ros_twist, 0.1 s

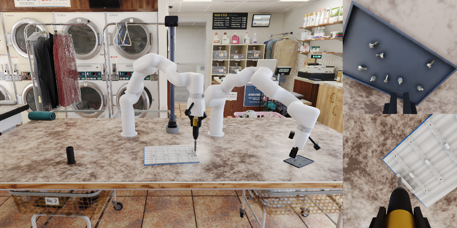R 437 135 215, 0 0 -100, -57 -82 0, 36. L 498 692 51, -11 -18 -98, 88 -48 -1, 8. Camera 1715 -6 627, -96 0 -27, 0 100 0

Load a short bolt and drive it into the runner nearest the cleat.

right_twist: {linear: {x: 0.000, y: 0.000, z: -0.010}, angular: {x: 0.00, y: 0.00, z: 0.00}}
right_gripper: {position: 0.000}
left_twist: {linear: {x: 0.000, y: 0.000, z: 0.000}, angular: {x: 0.00, y: 0.00, z: 0.00}}
left_gripper: {position: 0.009}
